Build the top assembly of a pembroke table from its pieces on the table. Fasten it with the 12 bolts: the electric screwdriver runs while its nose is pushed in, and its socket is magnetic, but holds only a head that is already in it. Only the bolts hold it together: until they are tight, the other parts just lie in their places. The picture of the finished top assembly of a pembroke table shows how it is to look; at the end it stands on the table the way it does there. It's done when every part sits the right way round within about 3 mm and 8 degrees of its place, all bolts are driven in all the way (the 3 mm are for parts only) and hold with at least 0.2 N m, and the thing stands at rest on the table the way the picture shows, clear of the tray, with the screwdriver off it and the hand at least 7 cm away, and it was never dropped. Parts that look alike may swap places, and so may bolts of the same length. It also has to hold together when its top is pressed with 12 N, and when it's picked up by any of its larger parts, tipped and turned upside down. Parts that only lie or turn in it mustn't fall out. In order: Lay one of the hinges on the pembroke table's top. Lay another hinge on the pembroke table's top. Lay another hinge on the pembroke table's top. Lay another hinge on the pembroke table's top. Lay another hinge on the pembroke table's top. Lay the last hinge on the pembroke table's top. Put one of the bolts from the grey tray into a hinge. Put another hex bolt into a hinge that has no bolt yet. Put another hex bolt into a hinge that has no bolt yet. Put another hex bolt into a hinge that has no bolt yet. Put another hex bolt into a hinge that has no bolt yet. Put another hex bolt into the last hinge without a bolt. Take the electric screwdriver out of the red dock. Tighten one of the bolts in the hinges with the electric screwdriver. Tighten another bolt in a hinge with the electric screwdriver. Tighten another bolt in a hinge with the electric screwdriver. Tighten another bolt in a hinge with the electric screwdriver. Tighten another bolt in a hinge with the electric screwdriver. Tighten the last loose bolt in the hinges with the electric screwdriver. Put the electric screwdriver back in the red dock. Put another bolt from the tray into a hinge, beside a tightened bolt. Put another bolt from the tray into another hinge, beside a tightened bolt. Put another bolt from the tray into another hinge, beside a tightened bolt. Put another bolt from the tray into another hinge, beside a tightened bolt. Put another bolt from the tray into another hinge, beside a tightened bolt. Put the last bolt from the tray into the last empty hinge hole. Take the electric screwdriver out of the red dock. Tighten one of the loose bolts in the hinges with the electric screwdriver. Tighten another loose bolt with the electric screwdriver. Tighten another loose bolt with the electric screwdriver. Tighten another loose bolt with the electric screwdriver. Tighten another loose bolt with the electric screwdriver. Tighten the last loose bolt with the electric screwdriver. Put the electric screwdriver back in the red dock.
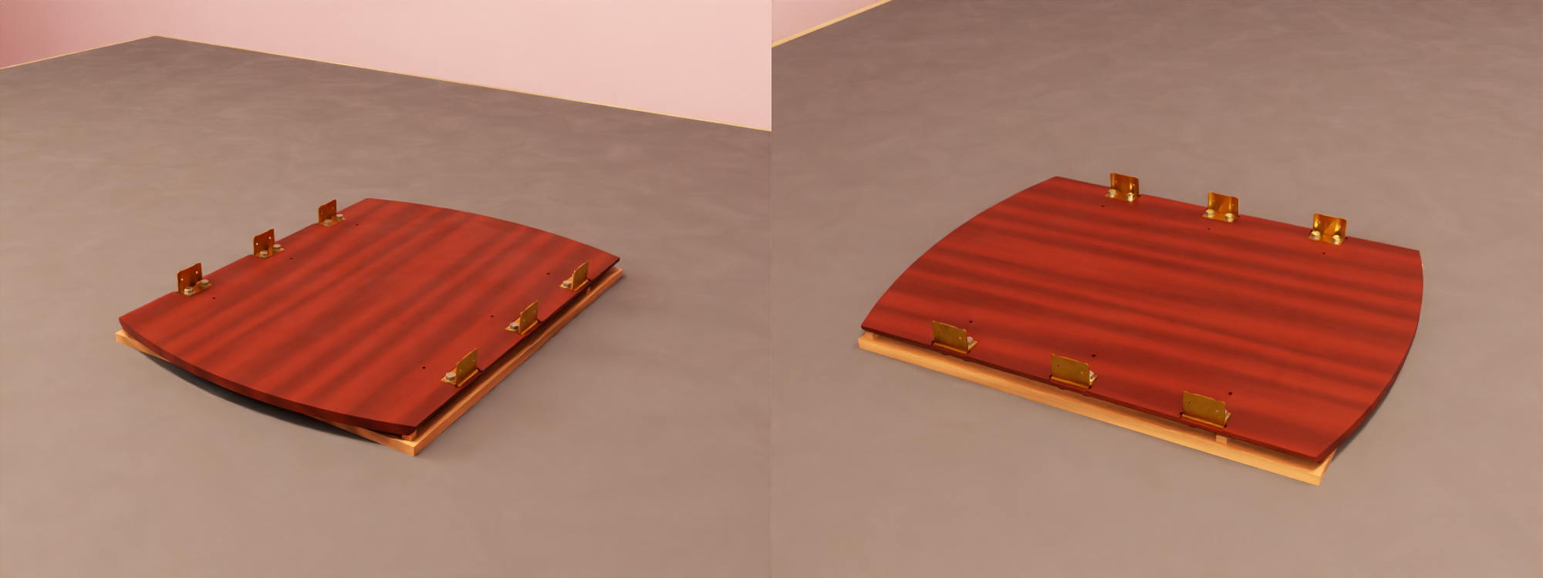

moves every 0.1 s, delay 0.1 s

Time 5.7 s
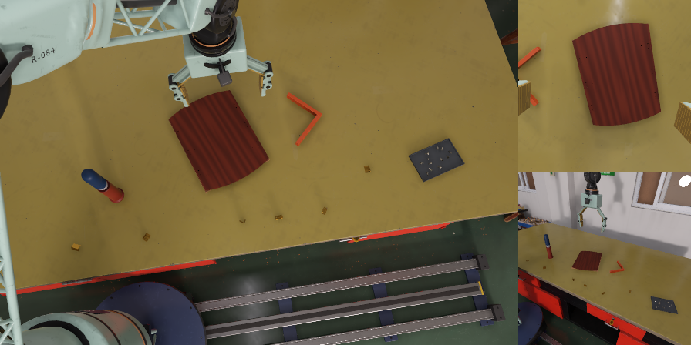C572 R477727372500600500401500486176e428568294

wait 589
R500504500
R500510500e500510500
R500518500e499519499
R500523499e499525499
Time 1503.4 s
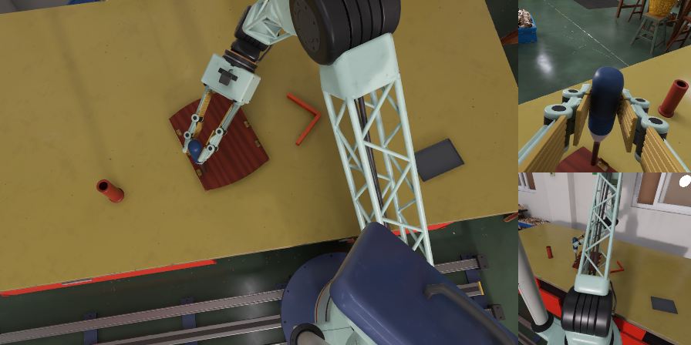C572 R457754347453546425415500552036e527620347

R498503498
hold
R500499500
hold
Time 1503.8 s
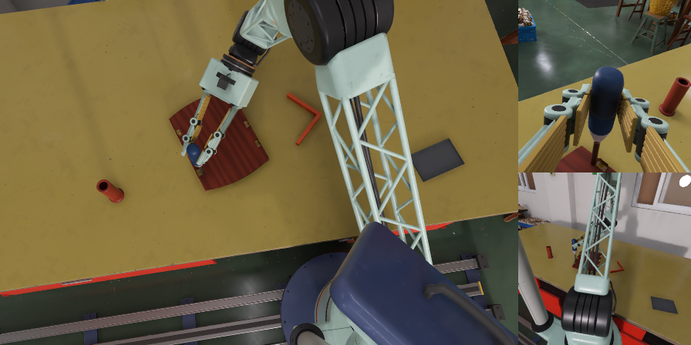C572 R456756346453547425415499553036e526621348

hold
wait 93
R496501500
R492503501
R492503501
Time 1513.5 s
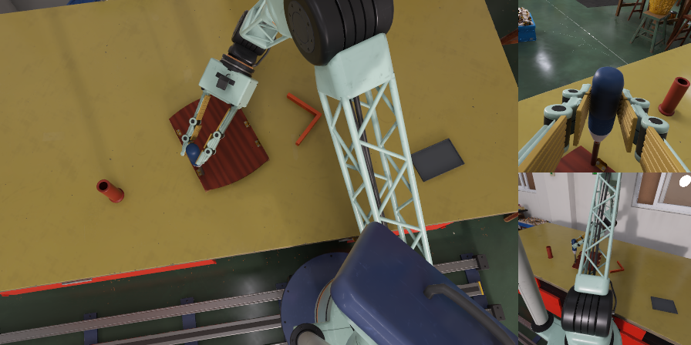C572 R455757346453547425415499553036e526621348

R494501501
R497500500
hold
R500501500
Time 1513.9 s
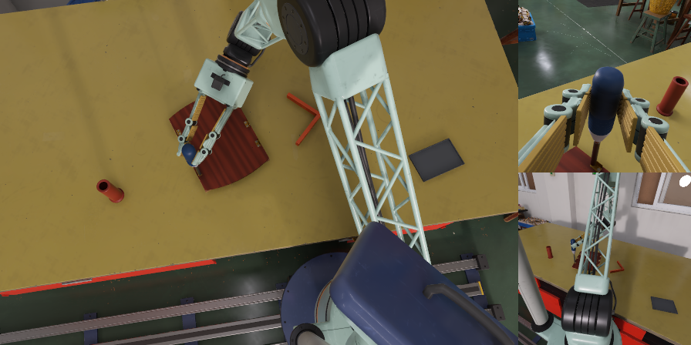C572 R452758346454547425415500552036e524622348

hold
hold
R501500500
R501500501
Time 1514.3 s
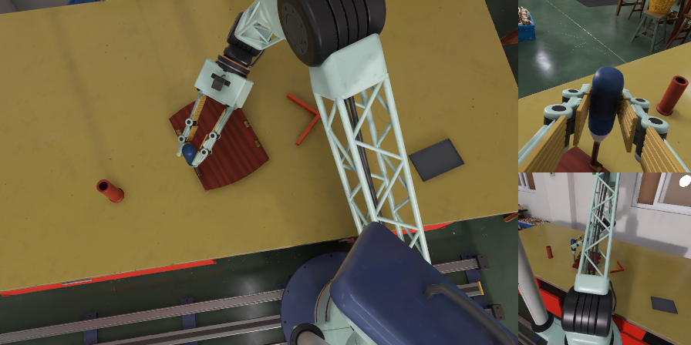C572 R452758346453547425415500553036e524622349

hold
R500500501
R499500500
hold
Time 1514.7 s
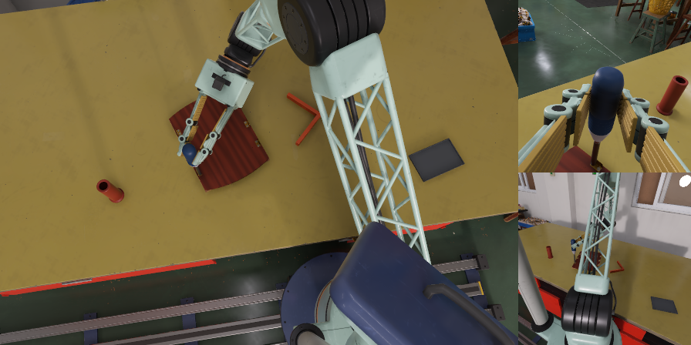C572 R453758347453547425415500553036e524623349

R500499499
R501499499
hold
R502499501
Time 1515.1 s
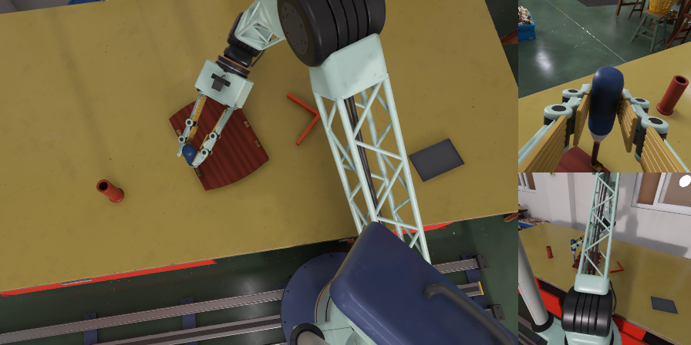C572 R453758346453547425415499553036e524622349

hold
hold
hold
hold
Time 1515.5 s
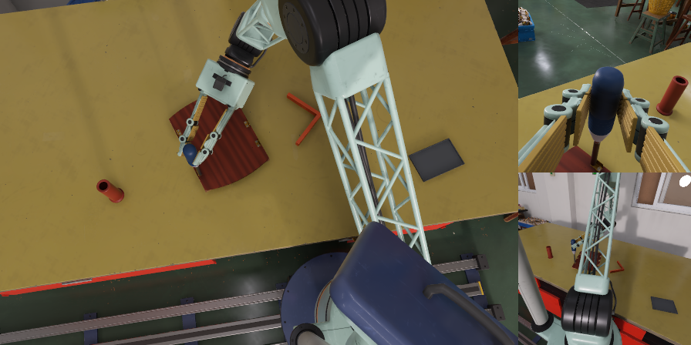C572 R453758347453546425415499553036e524623349

hold
hold
hold
hold
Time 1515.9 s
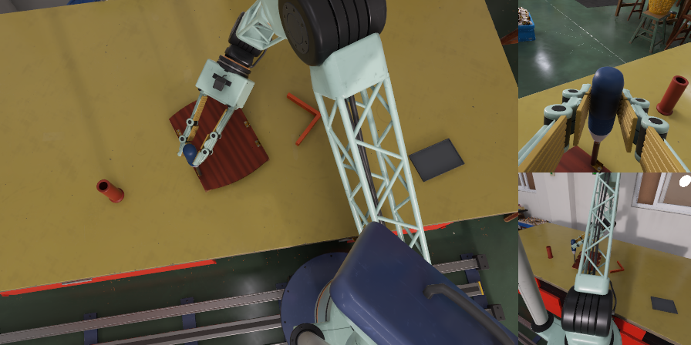C572 R453758347453547425415499553036e524622349

hold
hold
hold
hold
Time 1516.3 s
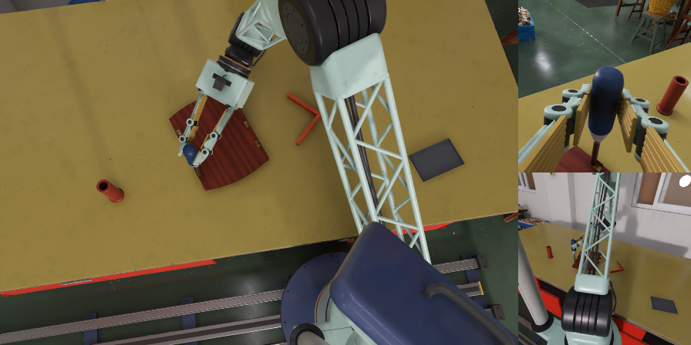C572 R453758347453547425415499553036e524622349

hold
hold
hold
R500499500500500499500
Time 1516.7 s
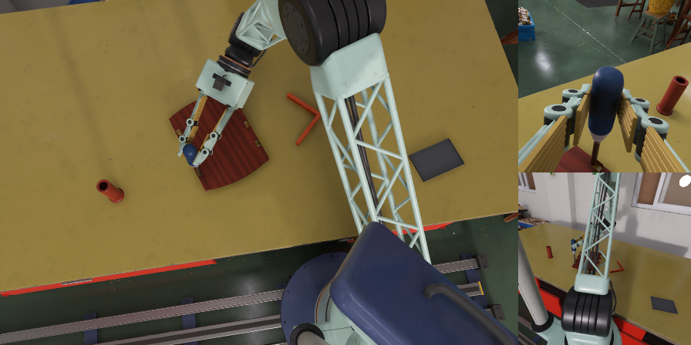C572 R453758347453547425415499553036e524622349

hold
hold
hold
hold
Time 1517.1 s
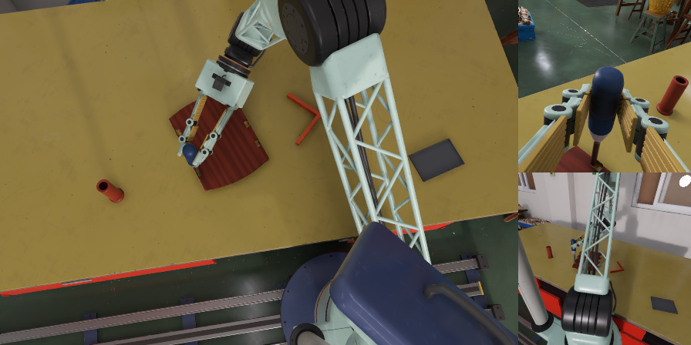C572 R453758347453547425415499553036e524622349

R500500500
hold
hold
hold
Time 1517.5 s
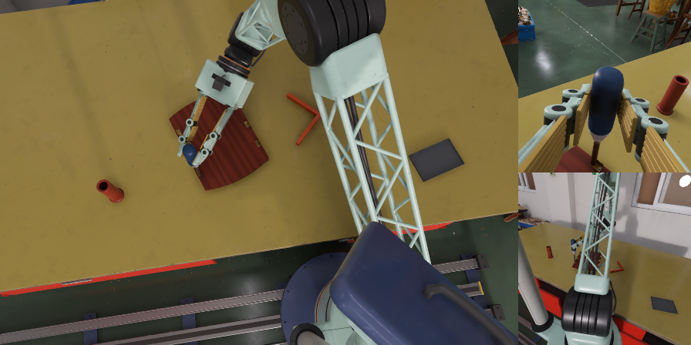C572 R453758347453547425415499553036e524622349

hold
hold
hold
hold
hold
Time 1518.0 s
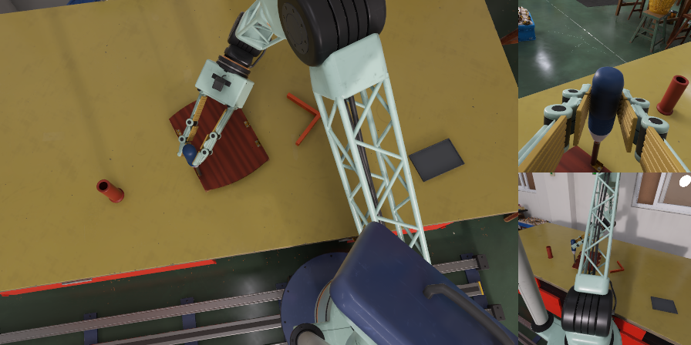C572 R453758347453547425415499553036e524622349

hold
hold
hold
hold
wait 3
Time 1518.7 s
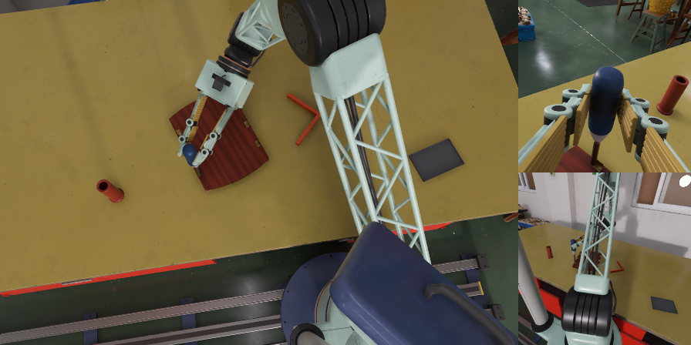C572 R453758347453547425415499553036e524622349

hold
hold
hold
hold
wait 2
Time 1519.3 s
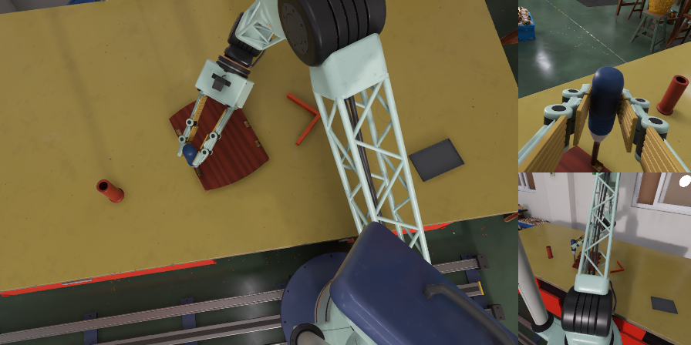C572 R453758347453547425415499553036e524622349

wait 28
R500501500
hold
R500502500
R500503500
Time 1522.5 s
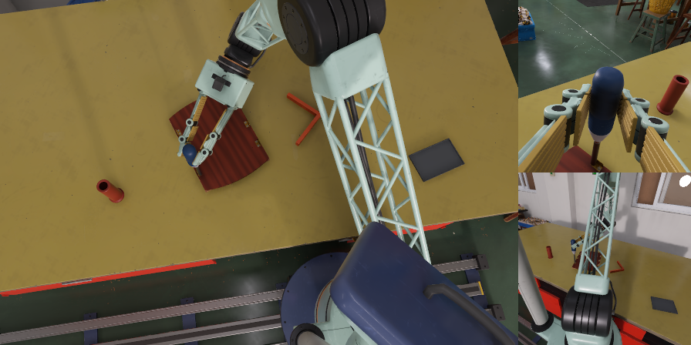C572 R453758347453547425415499553036e524622349

R500503500
R500503500
R500503500
R500503500
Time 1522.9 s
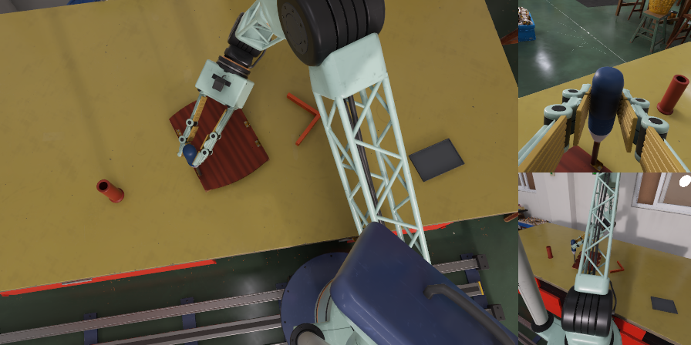C572 R453759347453547425415500553036e523623349

R500503500
hold
R500503500
hold
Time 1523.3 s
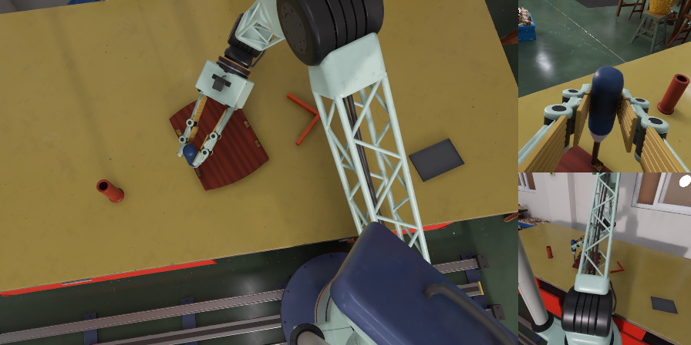C572 R453759347454547425415500552035e523623350

R500503500
hold
R500503500
hold
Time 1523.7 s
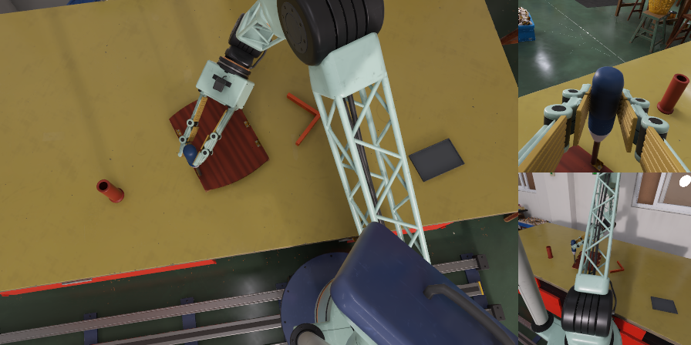C572 R453760347453546425415500553035e523624350

R500503500
hold
hold
R500503499
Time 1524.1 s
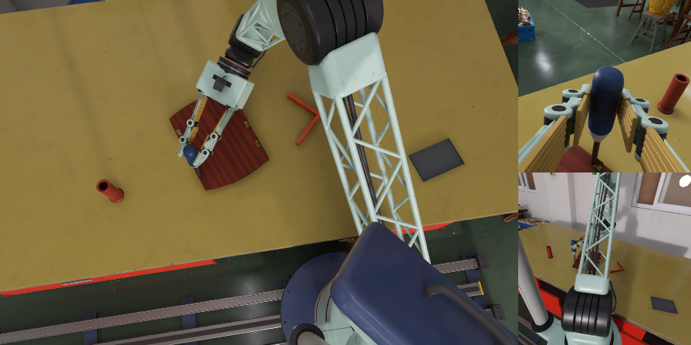C572 R453760347453546425415499553035e523624350

hold
hold
R499503500
hold
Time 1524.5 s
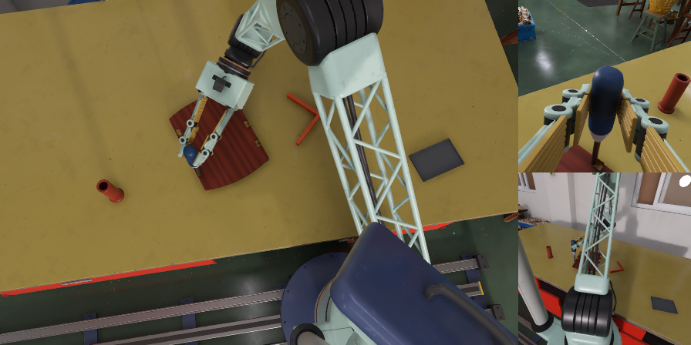C572 R453760347453547425415500552035e523624350

R500503500
hold
R500503500
hold
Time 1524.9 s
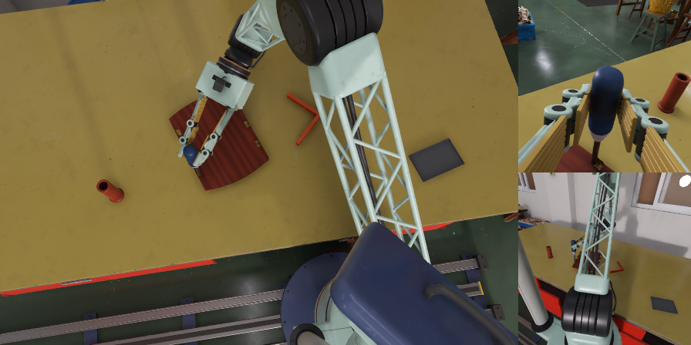C572 R453760347453547425415500553035e523624350

hold
hold
hold
hold
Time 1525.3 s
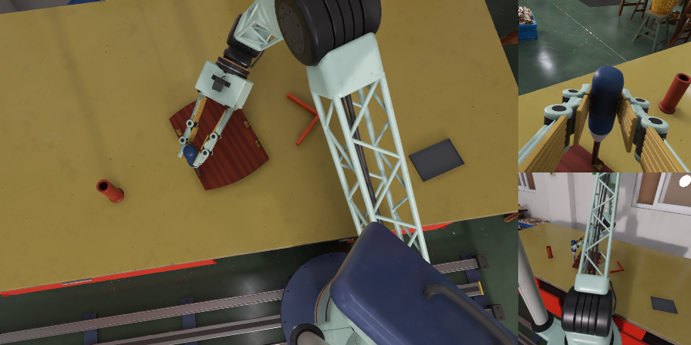C572 R453760347454547424414500552035e523624350

hold
hold
hold
hold
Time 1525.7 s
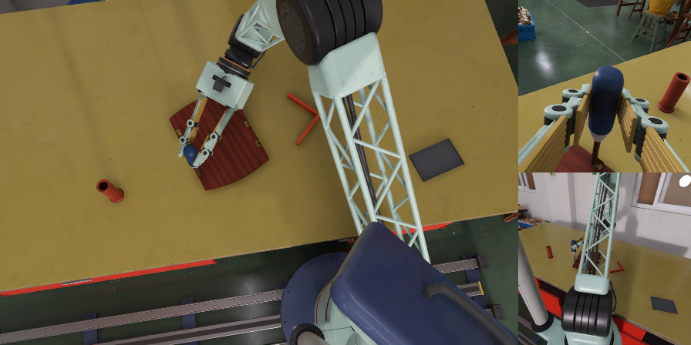C572 R453760347453547425415500552035e523624350

hold
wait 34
R502500501500500500500
R504498502
R509499505499500502500
